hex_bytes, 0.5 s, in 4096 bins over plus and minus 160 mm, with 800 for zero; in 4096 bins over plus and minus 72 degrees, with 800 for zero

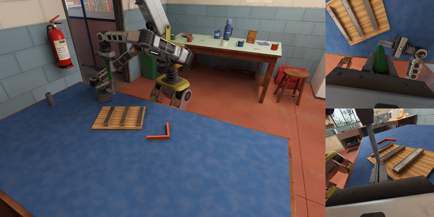R -364 638 1174, 80 19 -57, -58 0 -81, 1. L -356 454 1168, 1 100 -1, -81 1 58, 28. Base. Camera 734, 0 55 84, 100 1 0

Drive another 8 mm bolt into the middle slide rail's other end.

7FE8027AE800800800E38800800800800800800FFE800800800
